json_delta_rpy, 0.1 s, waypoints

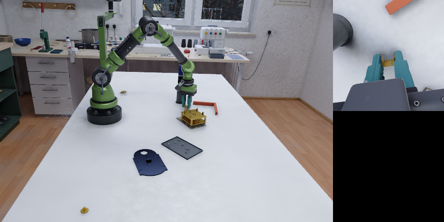R 428 139 20, 5 7 -100, 87 -49 1, 21. Camera 222 -1189 571, 7 91 -41, 100 -5 4

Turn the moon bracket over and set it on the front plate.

{"arm": {"position": {"x": 0.0, "y": -0.1, "z": -0.2}, "rotation": {"roll": 0.1, "pitch": -0.3, "yaw": -0.3}, "grip": 0.19}}
